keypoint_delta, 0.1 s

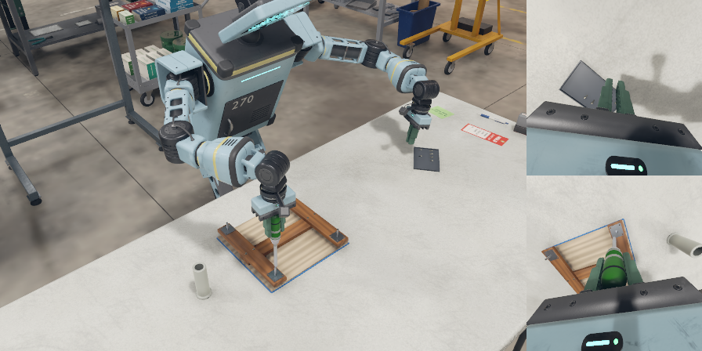R -10 922 975, -1 100 0, -86 0 -51, 31. L 523 1045 1579, -16 98 -9, -25 4 97, 8. Base. Camera 1122, -3 60 80, 100 4 0

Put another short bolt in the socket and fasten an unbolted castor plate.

R501499501473500484527500517 L519509518536502520515503509 B500500500
